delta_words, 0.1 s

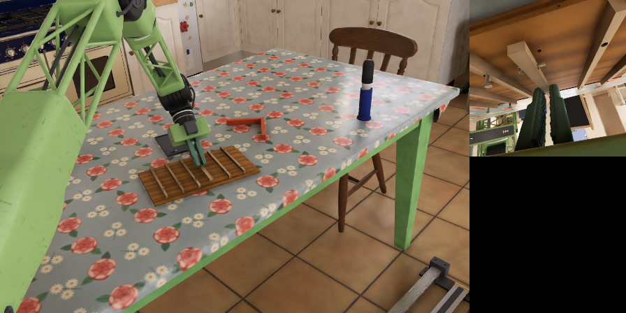R -139 610 1011, 30 70 -64, 90 0 43, 8. Base. Camera 633, -4 50 87, 100 7 0

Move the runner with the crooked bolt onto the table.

R left 1 up 17 close 4
